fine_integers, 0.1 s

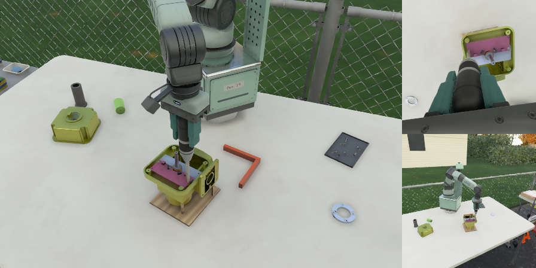R 291 424 288, 0 0 -100, 50 -87 0, 35. Camera 514 995 810, -32 -69 -65, -91 42 0
29095,42431,28823,-30344,-8131,10,3524

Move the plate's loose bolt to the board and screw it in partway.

29264,42482,28823,-30367,-8136,11,26
